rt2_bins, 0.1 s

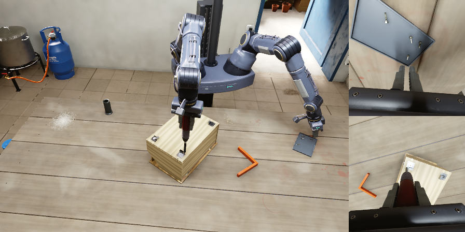R 612 -297 331, 0 0 -100, -42 -91 0, 32. L 511 443 50, 10 36 -93, -97 26 0, 9. Base. Camera 1309 -476 1033, -73 14 -67, 18 98 1

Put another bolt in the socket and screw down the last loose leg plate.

0 128 128 127 128 128 128 205 128 128 125 128 128 126 233 128 128 128
